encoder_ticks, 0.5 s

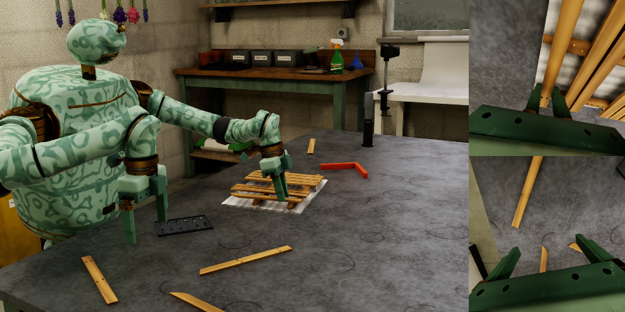R joints 97 60 -69 102 135 -130 87, 532 -339 891, 0 0 -100, 0 100 0, 110. L joints 81 24 -57 81 93 -119 -95, 657 159 802, 23 0 -97, 0 100 0, 21. Torso joints 177. Base. Camera 1126 -1182 1314, -40 88 -26, 91 41 -4
3151,2734,1265,3208,3584,568,3043,110,2966,2317,1401,2968,3103,694,964,21,177,0,0,2048

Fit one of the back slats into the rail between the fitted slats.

3151,2734,1265,3208,3585,568,3043,110,2967,2316,1401,2965,3105,693,964,36,177,0,0,2048
